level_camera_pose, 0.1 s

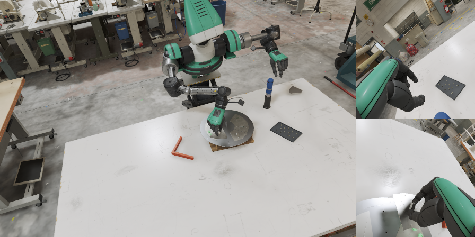R 98 942 937, 1 100 0, -56 0 -83, 5, tips 15 32 124, 16 60 125, 7 45 63, -10 43 56, -22 42 51. L 471 797 1208, 10 91 -41, -24 42 88, 18, tips 15 -24 125, 15 -70 126, 6 -43 74, -10 -40 66, -21 -39 59. Base. Camera 1064, -8 66 75, 99 13 0
R525735484501600500444500417005t500500500i500500500m500500500r500500500l500500500 L618699552510591459476542588018t500500500i500500500m500500500r500500500l500500500 B500500500

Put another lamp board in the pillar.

R524735484501600500444500417000t501512496i502490497r500499501l501499500 L617699552511591459476542588018 B499524500
